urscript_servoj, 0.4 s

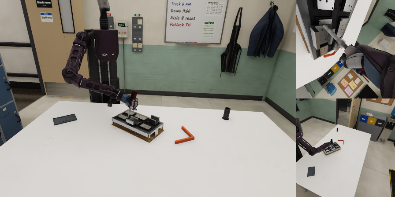R joints 49 30 -81 86 36 -11 -80, 569 28 172, 93 27 -24, -34 87 -37, 0, tips 31 55 85, 16 28 62, 5 27 62, -7 23 59, -18 23 58. Torso joints 774. Base. Camera 1461 -366 671, -81 43 -41, 46 89 2
servoj([0.8491, 0.5284, -1.4097, 1.5050, 0.6341, -0.1862, -1.3926])
rq_move(255)
set_thumb([0.031, 0.055, 0.085])
set_index([0.016, 0.028, 0.062])
set_middle([0.005, 0.027, 0.062])
set_ring([-0.007, 0.023, 0.059])
set_little([-0.018, 0.023, 0.058])
set_torso([0.774])
set_base([0.000, 0.000, 0.0000])

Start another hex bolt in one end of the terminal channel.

servoj([0.8435, 0.5272, -1.4107, 1.5020, 0.6320, -0.1845, -1.3919])
set_thumb([0.028, 0.058, 0.084])
set_index([0.017, 0.038, 0.044])
set_middle([0.004, 0.037, 0.047])
set_ring([-0.008, 0.035, 0.043])
set_little([-0.019, 0.035, 0.039])
set_base([0.000, 0.000, 0.0002])
